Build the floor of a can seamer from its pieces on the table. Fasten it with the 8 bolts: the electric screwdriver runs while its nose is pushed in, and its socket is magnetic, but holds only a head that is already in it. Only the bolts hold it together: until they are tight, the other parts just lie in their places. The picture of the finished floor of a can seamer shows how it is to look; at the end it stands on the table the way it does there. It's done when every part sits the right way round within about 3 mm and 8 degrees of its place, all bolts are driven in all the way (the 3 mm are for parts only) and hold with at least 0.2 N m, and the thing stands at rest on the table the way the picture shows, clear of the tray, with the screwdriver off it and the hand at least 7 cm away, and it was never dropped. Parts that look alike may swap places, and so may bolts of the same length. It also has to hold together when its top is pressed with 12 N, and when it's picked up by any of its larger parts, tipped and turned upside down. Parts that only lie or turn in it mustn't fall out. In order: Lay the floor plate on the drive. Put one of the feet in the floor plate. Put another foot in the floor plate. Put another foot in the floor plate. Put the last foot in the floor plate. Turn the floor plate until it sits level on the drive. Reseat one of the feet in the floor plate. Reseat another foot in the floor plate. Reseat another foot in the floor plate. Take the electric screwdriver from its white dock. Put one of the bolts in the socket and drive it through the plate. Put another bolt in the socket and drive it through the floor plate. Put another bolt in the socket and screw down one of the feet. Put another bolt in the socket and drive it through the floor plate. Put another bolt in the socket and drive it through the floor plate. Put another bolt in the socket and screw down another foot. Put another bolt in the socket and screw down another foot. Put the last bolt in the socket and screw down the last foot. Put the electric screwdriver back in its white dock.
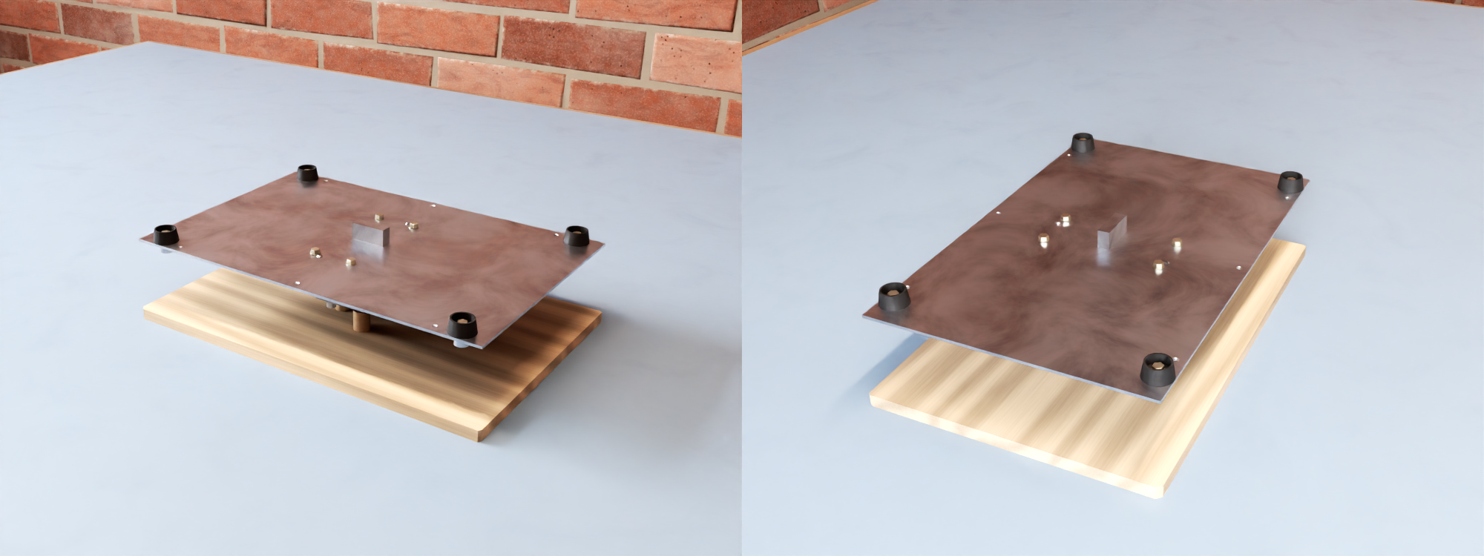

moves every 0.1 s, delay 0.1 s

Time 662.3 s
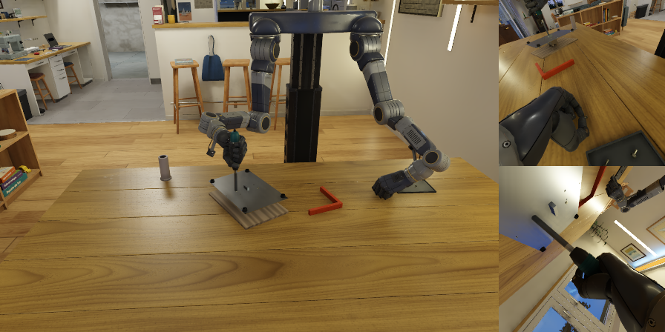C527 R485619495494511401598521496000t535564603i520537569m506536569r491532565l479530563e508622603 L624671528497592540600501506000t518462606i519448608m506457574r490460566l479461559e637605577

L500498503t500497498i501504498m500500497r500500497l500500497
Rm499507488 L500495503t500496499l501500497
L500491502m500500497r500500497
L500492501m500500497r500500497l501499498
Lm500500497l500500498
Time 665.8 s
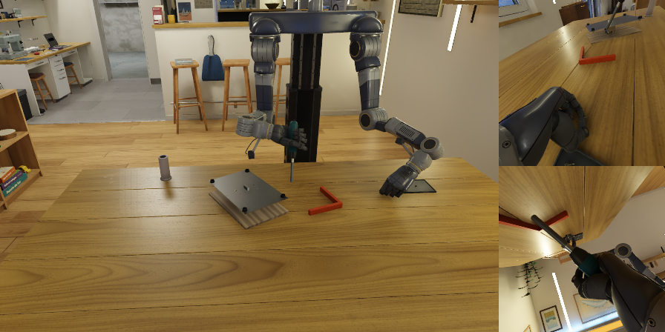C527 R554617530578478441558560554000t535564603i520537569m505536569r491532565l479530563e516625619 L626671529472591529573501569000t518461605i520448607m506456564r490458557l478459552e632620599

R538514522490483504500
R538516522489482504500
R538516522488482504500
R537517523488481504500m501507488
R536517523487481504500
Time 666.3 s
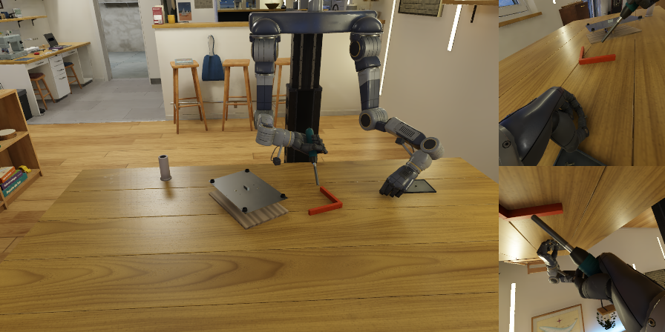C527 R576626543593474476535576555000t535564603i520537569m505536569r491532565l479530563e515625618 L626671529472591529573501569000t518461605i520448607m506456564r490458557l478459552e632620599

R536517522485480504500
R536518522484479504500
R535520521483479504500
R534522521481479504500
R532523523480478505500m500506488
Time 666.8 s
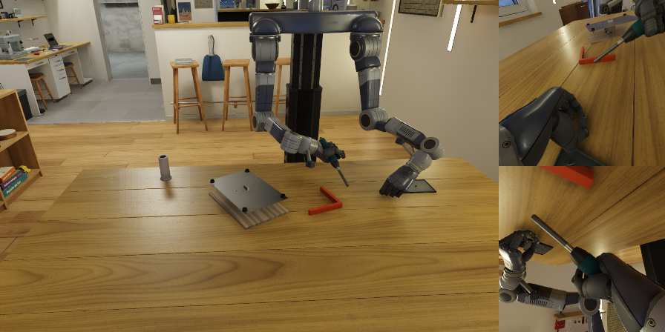C527 R596637557595479522512592537000t535564603i520537569m506536569r491532565l479530563e515624609 L626671529472591529573501569000t518461605i520448607m506456564r490458557l478459552e632620599

R529524525480478505500 Lt500497499
R523525528480478505500
R518525526482481505500
R514524515487487504500m499507488
R512522504492493503500
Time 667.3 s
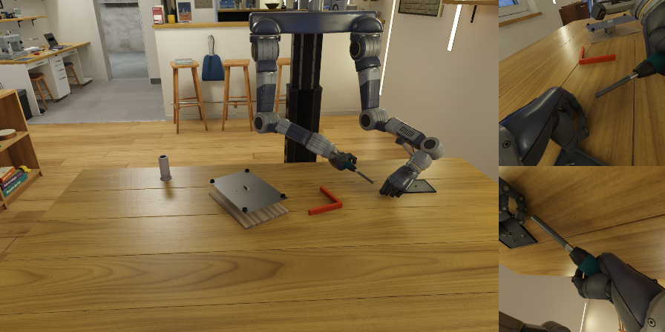C527 R607652570581499558497600507000t535564603i520537569m506536569r491532565l479530563e518622601 L626671529472591529573501569000t518461606i520448607m506456564r490458557l478459552e632620599

R509517498496497502500
R505512496
R503507496
R502504498
hold
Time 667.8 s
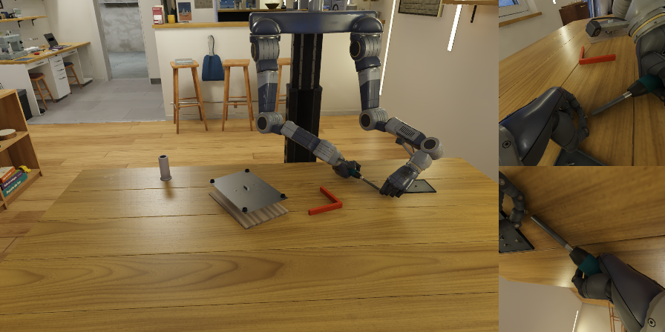C527 R611659569579501561495600504000t535564603i520537569m505536569r491532565l479530563e520621596 L626671529472591529573501569000t518461606i520448607m506456564r490458557l478459552e632620599

L500500502
R499500500499500501500
Rm500506488
hold
hold
R500499501
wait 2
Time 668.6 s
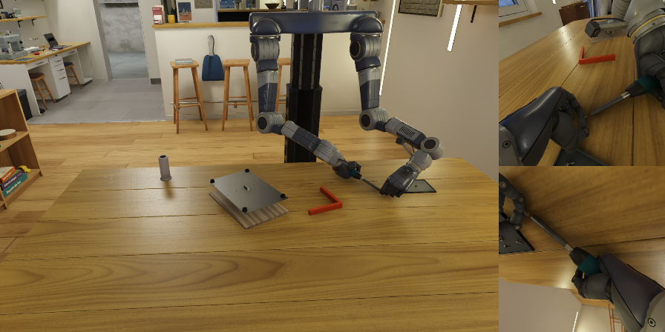C527 R611659568579502561495600503000t535564603i520537568m506536569r491532565l479530563e520621596 L626671529472591529573501568000t518461606i520448607m506456564r490458557l478459552e632620599

Rm501507488
hold
hold
R499499501r498510484l499511484
hold
hold
Rm500506488
hold
Rr499510485
hold
hold
hold
Rm499507488
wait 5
Rm500506488r500510485
hold
hold
R501499500 Lt501492496i501507496m500500501r500500501
R503498498 Lt502486491i503513491
R503498498r499510485 Lt502483489i503515489m500499500
R502499498m501507488 Lt503482489i504516489m500499499r499499499
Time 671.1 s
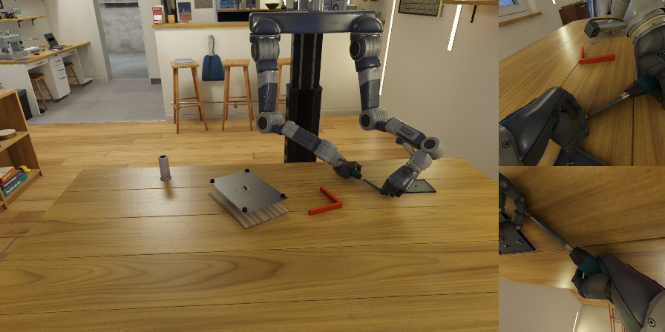C527 R612659568579502561495600503000t535564603i520537569m505536569r491532565l479530563e521620595 L626671529472591529573501568000t518461606i519448607m506456565r490458557l478459552e632620599

R501500498 Lt502482489l500499499
R501500498 Lm500500499
R502500499 Lm500500499
R502500499 Lr500500499
R502501499 L499501501
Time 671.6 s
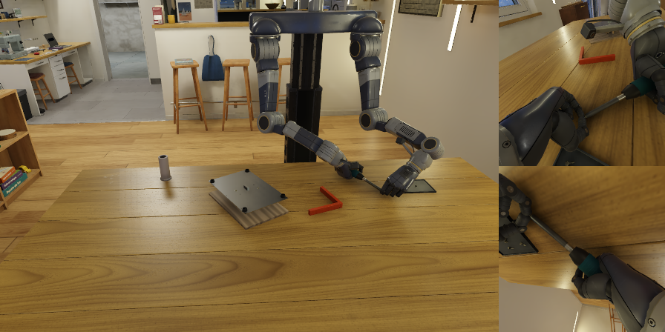C527 R613659567579502561495600503000t535564603i520537568m506536569r491532565l479530563e522620594 L626671529472591529573501568000t518461606i519448608m506455563r489457556l478458551e632620599

R504502498m500506488
R504502497
L498501501500500500500
Lt503483488
L498501503i504516488
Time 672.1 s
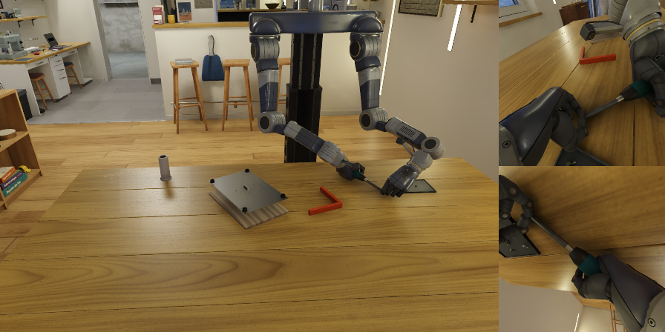C527 R614660566580503560495600502000t535564603i520537568m506536569r491532565l479530563e522619593 L626671529472592529573501569000t517460606i519448608m507455563r490457556l478458551e632619599

R499499500m500507488
R497498502
R496498502
R497498502
R498498502
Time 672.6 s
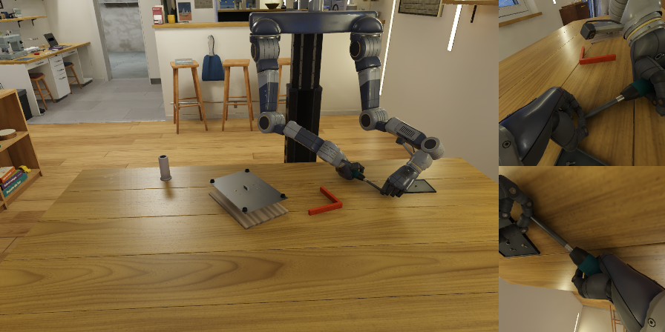C527 R613659566580502560495600502000t535564603i520537568m506536569r491532565l479530563e522619593 L626671529472591529573501569000t517460606i519448608m507455563r490457556l478458551e632620599

Rm499506488
hold
hold
R499499502
hold
hold
hold
Rm500507488r498510485
Rl499511485
hold
Rr499510485
hold
hold
hold
Rm501506488l498511485
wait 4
Rl499511484
hold
Rm500507488
Rr499510485
hold
hold
hold
Rm499506488
hold
hold
hold
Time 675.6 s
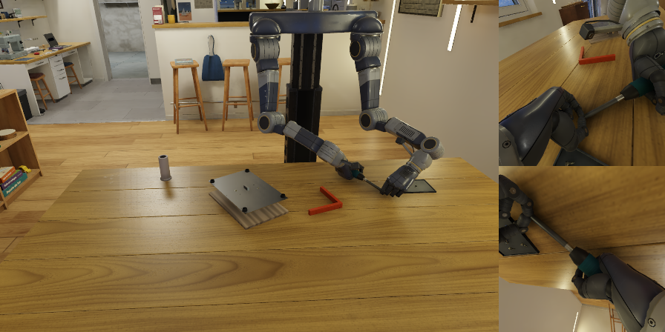C527 R613659566579502561495600503000t535564603i520537568m506536569r491532565l479530563e522619593 L626671529472591529573501568000t517460606i519448608m507455563r490457556l478458551e632620599

hold
Rr500510485
hold
hold
hold
Rm500507488r499510485
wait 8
Rm501506488
hold
hold
hold
Rr498510485
Rm500507488
hold
hold
hold
Rr499510485
Rm499506488
hold
hold
hold
hold
hold
hold
hold
Rm500507488
Rl499511483
hold
hold
hold
Rr500510485
Lt502490494i502510494
Lt500499500i500501500
Lt500501500i500499500
Lt500503500i500497500
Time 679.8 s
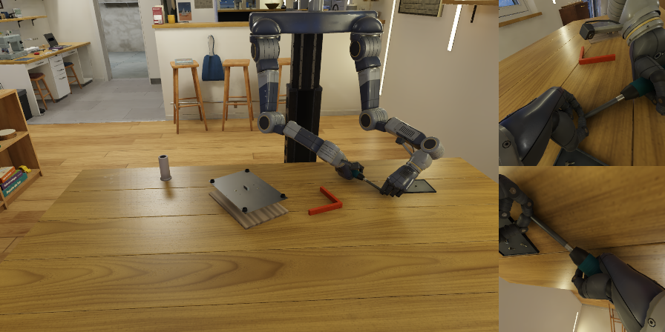C527 R613659566579502561495600503000t535564603i520537568m505536569r491532565l479530563e522619593 L626671529472591529573501569000t518461606i519448608m507455563r490457556l478458551e632620599

R499499501m501507488l499511484 Lt500505500i500496500
L499501501t500507501i499492500m500501502r500501502l500501501
Rr499510485 Lt499507501i498492500m500501505r500502504l501502503
Lt499507502i498492501m500500506r500501503l501502506
L499498501t499505502m500500506r500501506l501501503
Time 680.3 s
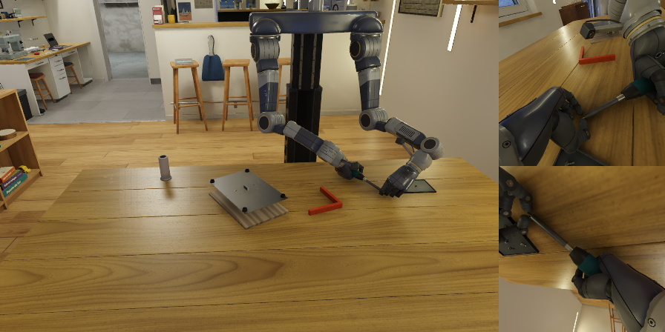C527 R613659567579502561495600503000t535564603i520537568m506536569r491532565l479530563e522620594 L626671529472591529573501569004t518466605i518440607m507456567r490459559l478460554e632620599

Rm500507488 L499491501t500502501i500499500m500501507r500501507l501501505
R498498502 L503486503499496499500t500494498i501507497m500501503r500501504l501501502
R495494506 L511484505498488497500t502486493i503514493m500500499r500500499l501500500
R494487508l498511484 L520486508496480494500t502482491i503516491m500500497l500500497
R495477506500501500500m499507488e498503510 L527491511495472492500t501488494i502510495m500500497r500500497
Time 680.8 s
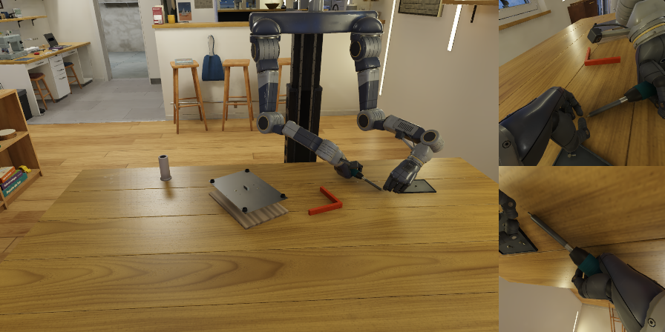C527 R611657568580502561495600503000t535564603i520537568m506536569r491532565l479530563e520621596 L631665530472594521560500580000t519460602i520448603m507456571r490460563l479461556e629622606

R491469501502506501500 L530496512495468491500t499506504i499493505m500500504r500500502l500500502
R483466493506516503500r498510486 L531498512496467490500r500500502l500500504
R475468487510523503500 L530498511497466489500
R471473484513526502500 L530498511499466489500i498497501r500500502
R470477482515527501500 L530498511500467489500
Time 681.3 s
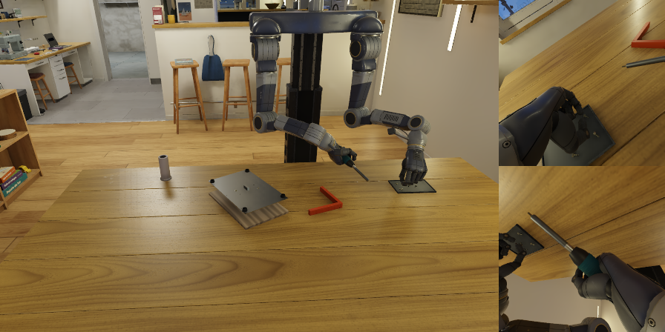C527 R602640563594499533494598519000t535564603i520538568m505536569r490532565l478530563e516624608 L648664536484599500502500600001t518465606i519441608m507456574r490460564l479461559e620625626

R469481481516527501500l499511484 L529498510501467489500i499500500
R469483481516526500500r499510485 L526498508502471490500
R468484481515526500500m500507488 L521498506502478492500
R468485481515526499500 L513498503501486494500
R467486480515527498500 L505499501
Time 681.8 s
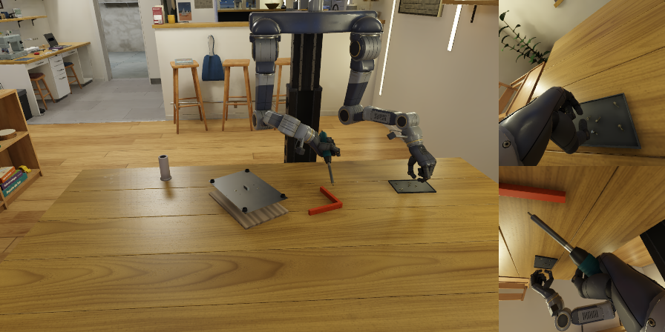C527 R585631550598497482512588547000t535564603i520538568m505536569r491532565l479530563e515625621 L662663539500600498456502590002t518466606i518441608m507456574r490460566l479461559e618624633

R466487480515527498500
R464487480515527497500l499511485 L500500501500500500500
R463487479514527496500m501507488
R463487479513526496500r500510485
R462487479512526496500
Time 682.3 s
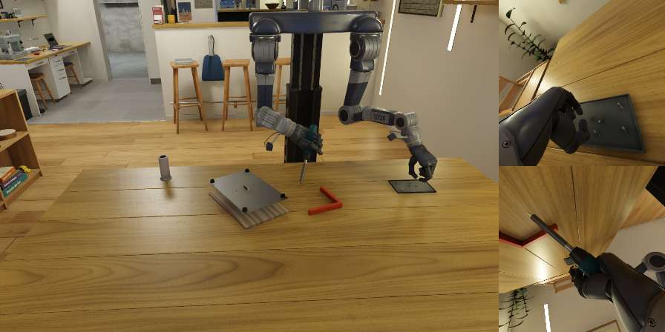C527 R564625536577502436544571555000t535564603i520538568m506536569r491532565l479530563e517625628 L662663539501600498455502589002t518466606i518441608m507456574r490460566l479461559e618624633

R462487480510525495500
R462487481509525494500r499510485
R462487481508524493500
R461488480507523492500m500506488
R460488481506522492500
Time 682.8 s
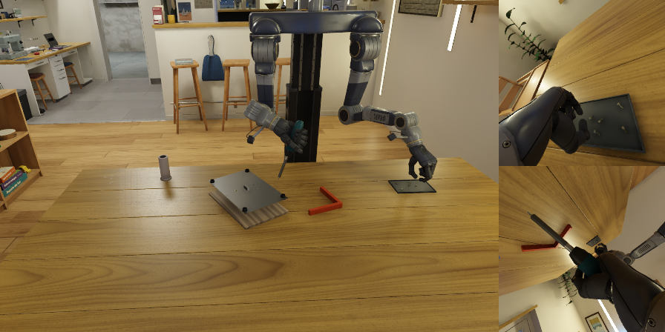C527 R542618524541508409574555538000t535564603i520538568m506536569r491532565l479530563e518624628 L662663539501600498455502589002t518466606i518441608m507456574r490460566l479461559e618624633

R460488482506522492500
R460488482504521491500m499507488
R460489482503520490500
R460490482502520490500
R460490482501519490500
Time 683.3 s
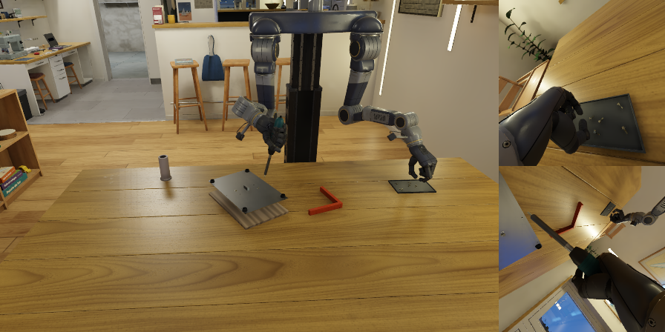C527 R519613513505511401592538509000t535564603i520538568m505536569r491532565l479530563e518625624 L662663539501600498455502589002t518466606i518441608m507456574r490460566l479461559e618624633

R458489484500518489500
R461492487499515490500
R469499490499512492500
R480505493499508495500
R492507498499504498500r498510485
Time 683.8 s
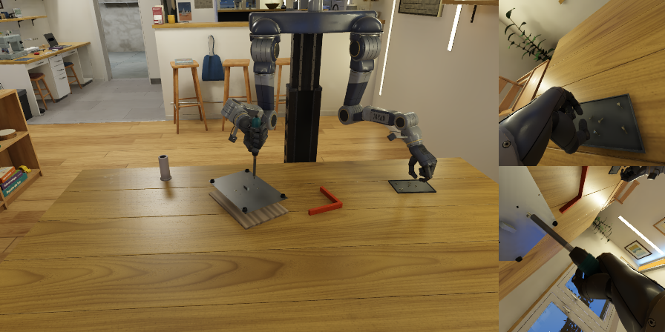C527 R499611505482511402596522485000t535564603i520538568m505536569r491532565l479530563e517625620 L662663539501600498455502589002t518466606i518441608m507456574r490460566l479461559e618624633

R499505501
hold
R501500501501500500500m500507488
Rr499510485
R500499501501500499500
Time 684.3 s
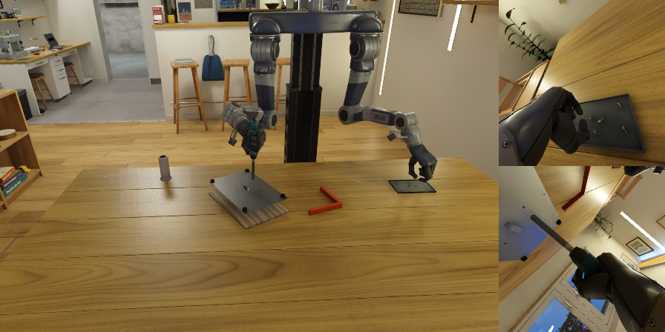C527 R499613505481510402596521484000t535564603i520538568m505536569r490532565l479530563e517625621 L662663539501600498455502589002t518466606i518441608m507456574r490460566l479461559e618624633

hold
hold
R500499502501500500500m501507488
hold
hold
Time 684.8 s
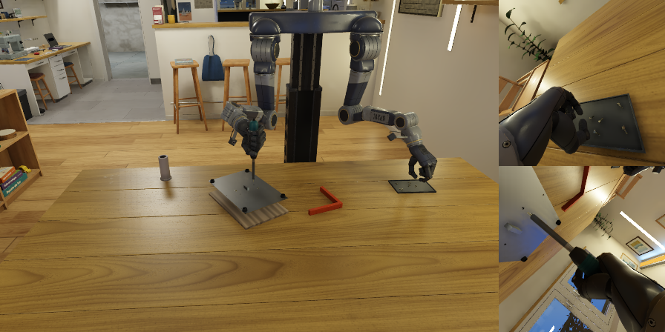C527 R499613506481511402596521484000t535564603i520538568m506536569r491532565l479530563e517625621 L662663539501600498455502589002t518466606i518441608m507456574r490460566l479461559e618624633

hold
hold
hold
Rm500507488
hold
hold
hold
Rr499510485
Rm499507488
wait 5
Rr500510484
hold
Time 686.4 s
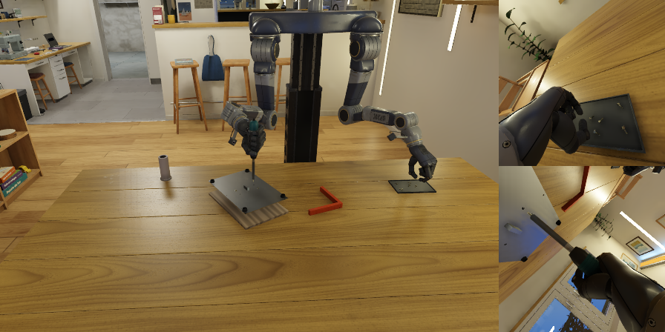C527 R499613506481511402596521484000t535564603i520538568m505536569r491532565l479530563e517625621 L662663539501600498455502589002t518466606i518441608m507456574r490460566l479461559e618624633

Ri500507489m500507488
hold
hold
Ri501507489
Rr499510485
hold
hold
Rm501507489
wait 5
Rm500507488r498510485
hold
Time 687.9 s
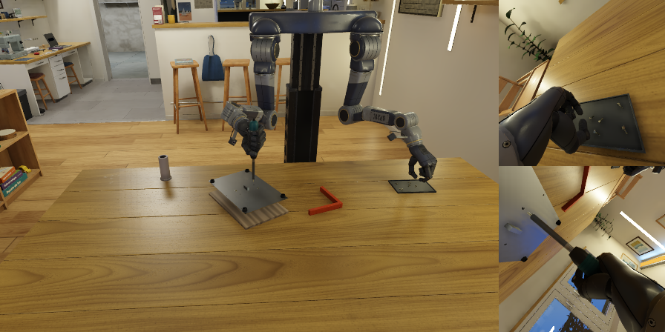C527 R499613506481511402596521484000t535564603i520538568m505536569r491532565l479530563e517625621 L662663539501600498455502589002t518466606i518441608m507456574r490460566l479461559e618624633

hold
hold
Rm499507488r499510485
hold
hold
Ri501507489
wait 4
Rm500506488
hold
hold
hold
Rm501507488
hold
Rl498511486
hold
Rr500510485
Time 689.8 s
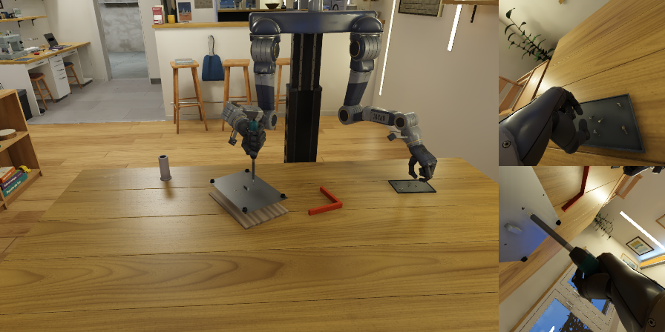C527 R499613506481511402596521484000t535564603i520538568m506536569r491532565l478530563e517625621 L662663539501600498455502589002t518466606i518441608m507456574r490460566l479461559e618624633

Ri502506488
Rl499511485
Rm500506488r499510485
hold
Ri501507489
Rm499507488
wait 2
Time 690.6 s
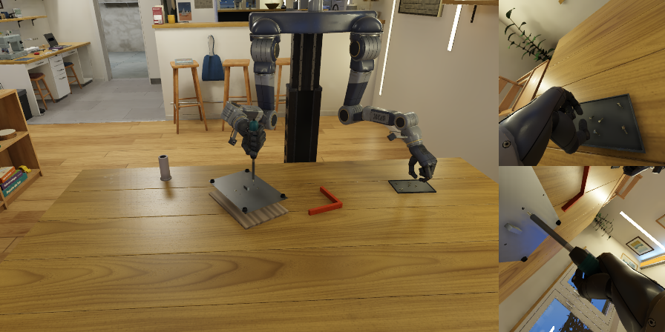C527 R499613506481511402596521484000t535564603i520538568m505536569r491532565l479530563e517625621 L662663539501600498455502589002t518466606i518441608m507456574r490460566l479461559e618624633

Ri500507489
hold
hold
Rl499510484
hold
hold
Rr498510485
Ri501506488
Rm500507489
hold
hold
hold
Rr499510486
Rm501506488
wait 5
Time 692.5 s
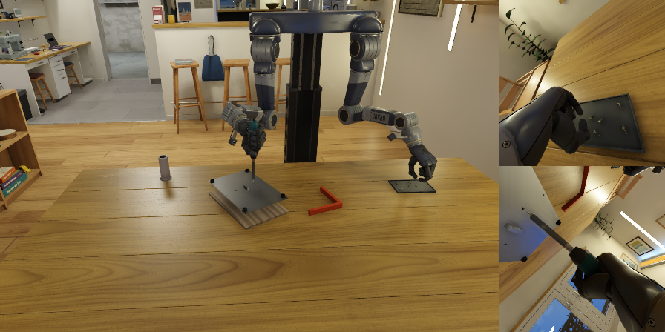C527 R499613506481511402596521484000t535564603i520538568m506536569r491532565l479530563e517625621 L662663539501600498455502589002t518466606i518441608m507456574r490460566l479461559e618624633

hold
Rm500507489r500510485
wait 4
Rr499510485
hold
Rm499506488
hold
hold
hold
